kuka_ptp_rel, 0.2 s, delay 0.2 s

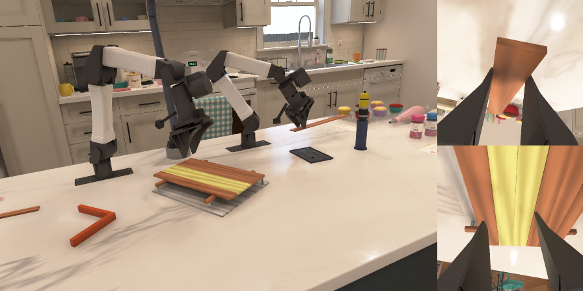R joints 48 9 96 56 98 7, 311 -53 115, 32 14 -94, -62 78 -10, 50. L joints -56 -33 141 41 107 33, 160 500 79, 3 58 -82, -100 -5 -7, 34. Camera 1169 -317 412, -88 38 -30, 41 91 -7

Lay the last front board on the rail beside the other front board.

R: PTP_REL {A1 5.52, A2 -5.58, A3 4.20, A4 -0.58, A5 5.31, A6 -0.50}
R: GRIP(53.8)
L: PTP_REL {A1 2.28, A2 -3.87, A3 -4.37, A4 1.22, A5 -3.66, A6 -4.91}
L: GRIP(24.1)
